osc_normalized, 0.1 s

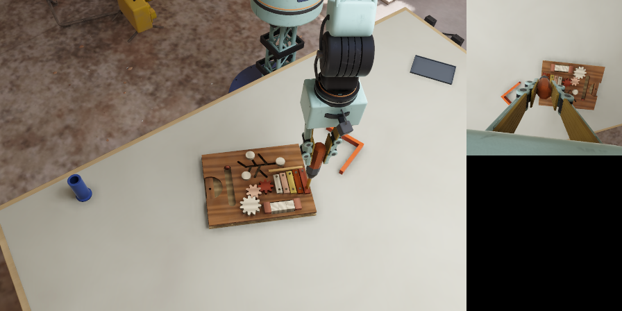R 715 -452 219, 0 -1 -100, -46 -89 0, 33. Base. Camera 1098 -936 1103, -47 29 -83, 54 84 -1

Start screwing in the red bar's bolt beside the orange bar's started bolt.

[0.000, 0.000, 0.000, 0.000, 0.000, 0.000, 1.00, 0.000, 0.000, 0.000]
